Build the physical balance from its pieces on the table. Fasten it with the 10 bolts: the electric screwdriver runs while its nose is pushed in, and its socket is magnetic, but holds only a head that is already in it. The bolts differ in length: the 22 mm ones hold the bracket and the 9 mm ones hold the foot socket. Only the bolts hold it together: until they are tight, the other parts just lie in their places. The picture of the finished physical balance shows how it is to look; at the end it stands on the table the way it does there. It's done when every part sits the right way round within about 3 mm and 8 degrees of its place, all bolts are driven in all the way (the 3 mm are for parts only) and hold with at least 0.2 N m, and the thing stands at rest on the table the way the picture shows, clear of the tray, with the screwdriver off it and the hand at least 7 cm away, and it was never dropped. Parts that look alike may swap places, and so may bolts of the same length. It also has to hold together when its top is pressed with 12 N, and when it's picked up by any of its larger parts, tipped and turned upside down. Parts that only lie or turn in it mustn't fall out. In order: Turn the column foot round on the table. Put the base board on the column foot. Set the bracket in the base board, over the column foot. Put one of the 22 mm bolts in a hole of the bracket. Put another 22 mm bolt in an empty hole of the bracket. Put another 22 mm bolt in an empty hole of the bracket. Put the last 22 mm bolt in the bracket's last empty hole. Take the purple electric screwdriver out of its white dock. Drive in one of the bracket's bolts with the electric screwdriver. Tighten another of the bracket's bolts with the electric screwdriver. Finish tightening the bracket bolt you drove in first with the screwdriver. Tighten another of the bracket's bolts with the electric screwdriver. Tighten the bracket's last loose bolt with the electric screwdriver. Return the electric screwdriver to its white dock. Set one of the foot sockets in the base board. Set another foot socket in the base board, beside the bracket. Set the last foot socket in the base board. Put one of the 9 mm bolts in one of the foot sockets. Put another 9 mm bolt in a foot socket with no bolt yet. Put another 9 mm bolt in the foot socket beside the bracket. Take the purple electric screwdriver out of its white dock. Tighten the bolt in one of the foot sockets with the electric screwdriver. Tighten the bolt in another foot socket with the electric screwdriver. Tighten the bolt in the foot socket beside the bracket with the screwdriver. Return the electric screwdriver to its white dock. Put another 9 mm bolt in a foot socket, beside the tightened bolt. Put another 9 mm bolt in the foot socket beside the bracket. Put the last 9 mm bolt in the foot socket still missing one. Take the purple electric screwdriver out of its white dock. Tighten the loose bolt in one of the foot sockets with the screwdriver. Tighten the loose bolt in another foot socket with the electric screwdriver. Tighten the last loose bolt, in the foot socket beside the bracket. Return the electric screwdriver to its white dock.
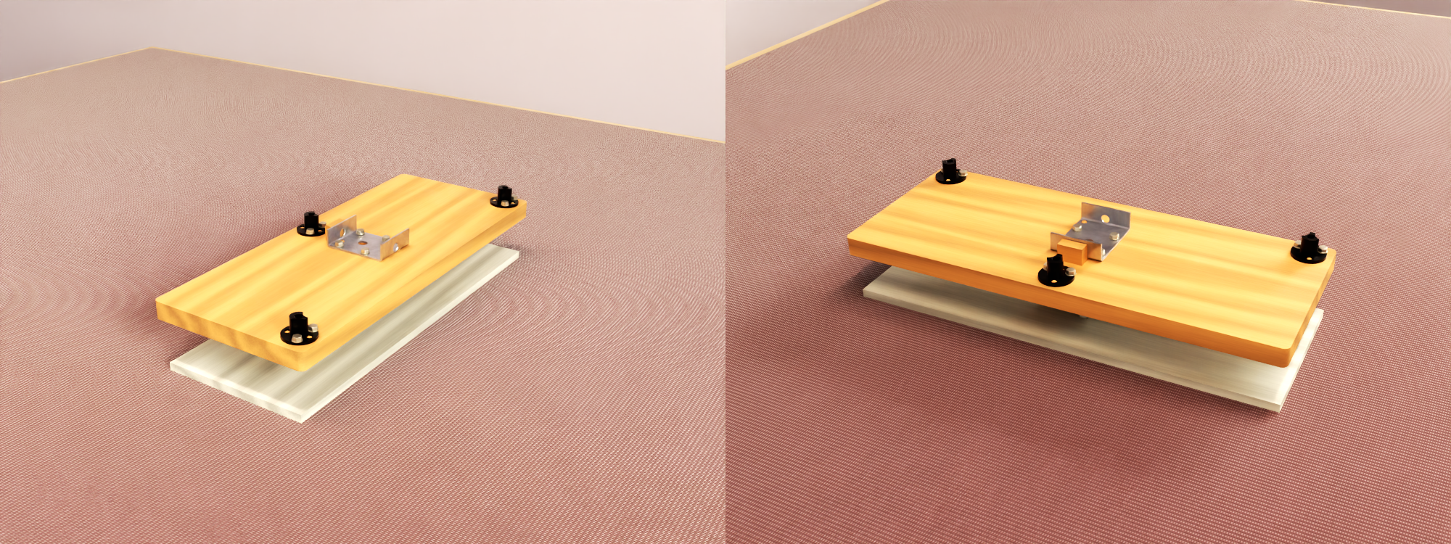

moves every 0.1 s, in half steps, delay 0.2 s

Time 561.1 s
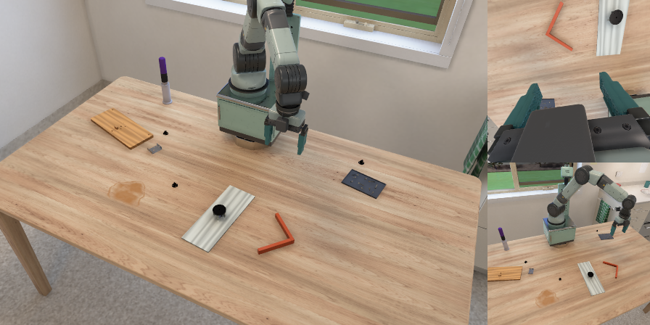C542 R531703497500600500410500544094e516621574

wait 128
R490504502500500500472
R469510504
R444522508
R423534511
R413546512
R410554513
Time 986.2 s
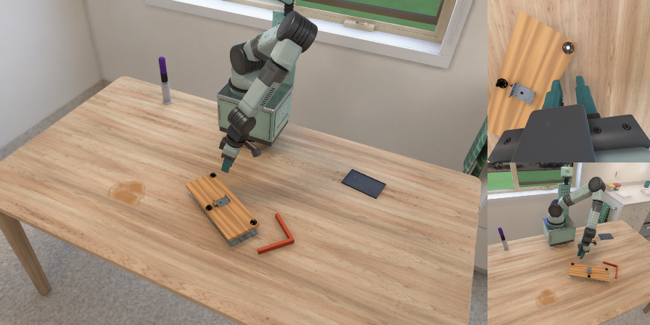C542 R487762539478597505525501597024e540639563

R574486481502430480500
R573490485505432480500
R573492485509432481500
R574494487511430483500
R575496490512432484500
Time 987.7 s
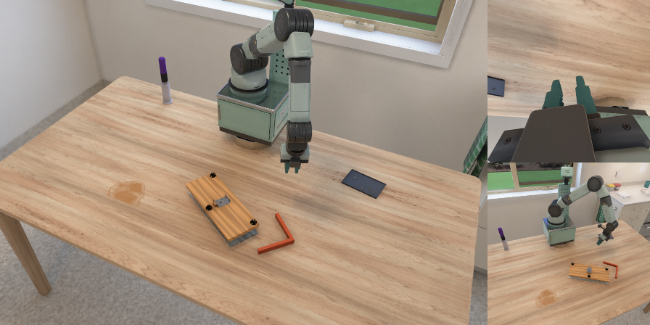C542 R547758532498596529400500495024e540637565

R587512520517432508500
R587514523516434509500
R588516526515434513500
R589518530513432515500
R589522533511430515500
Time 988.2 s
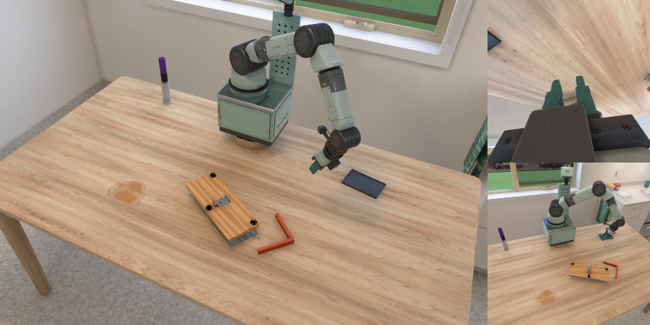C542 R569760537472589536421500438024e558650566

R587526536509432517500
R584528539506436517500
R581532542504438517500
R578538542502440515500
R574548541502444515500
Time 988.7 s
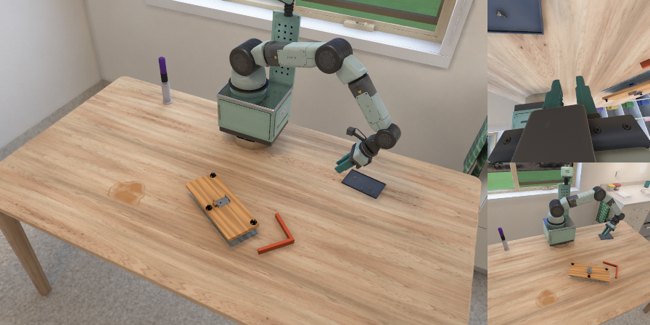C542 R592766546442580517472500404024e578668576

R562558535499452513500
R541558526498468509500
R525554517499482504500
R510538507499492501500
R503518503
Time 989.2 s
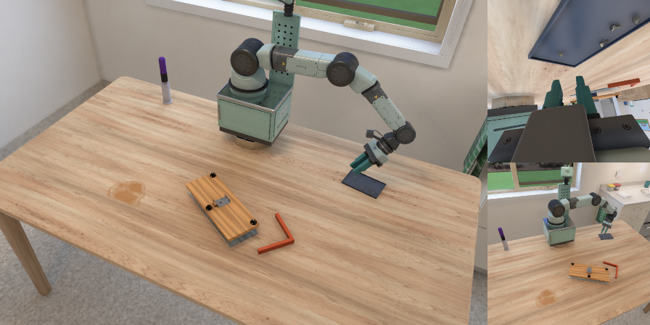C542 R609779556431571489516500401024e590689591

hold
hold
hold
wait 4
R500504500500500500493
R500510500
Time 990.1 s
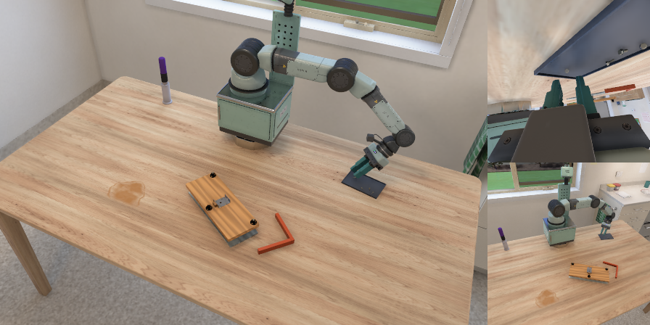C542 R611783556431571486520500402024e591694592

R499516499500500500493
R500516497500500500494
R501512499
hold
hold
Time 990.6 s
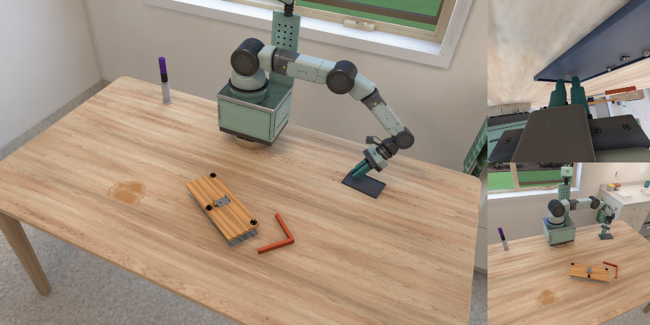C542 R610786556431571486520500402011e591697592

R500500500500500500496
hold
R500500500500500500497
hold
hold
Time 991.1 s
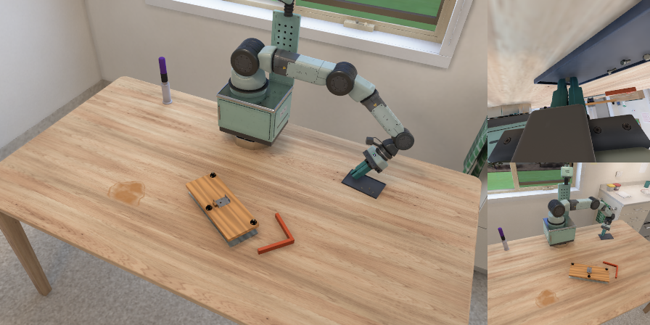C542 R611787556431571486520500402007e591698592

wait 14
R500496500
R500484500
R496466499
R481448491501502496500e496424499
R464434483502506491500
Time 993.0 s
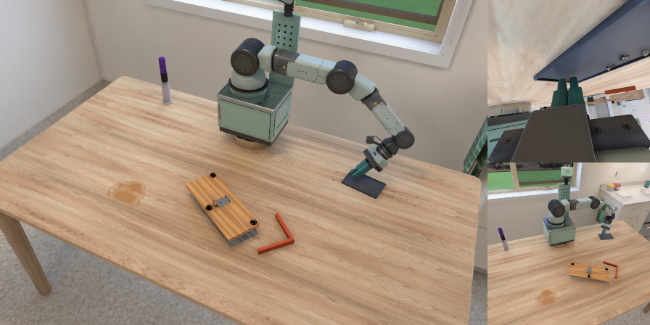C542 R610785556431571486520500402006e591696592

R444434476502510486500
R426442471502512483500
R416454467502514483500
R415462468502514480500
R414466467502516477500
